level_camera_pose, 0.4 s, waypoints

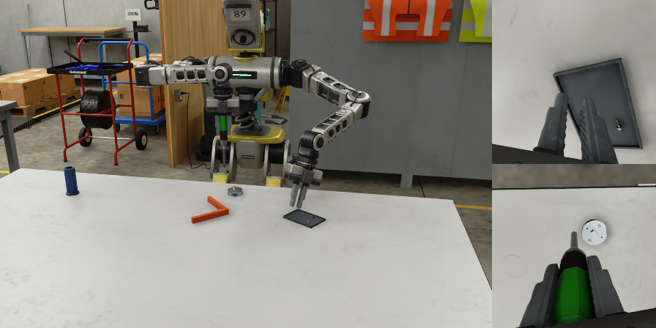R -84 471 1698, -1 100 0, 100 0 -1, 27. L 155 649 1466, -25 93 -26, 93 30 20, 14. Base. Camera 697, 0 33 94, 100 1 0
R479618674499600500600500499027 L539662616475593474593530520014 B500500500

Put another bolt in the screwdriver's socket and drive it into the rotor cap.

R479618674500600500600500500000 L548663602496594466599499487014
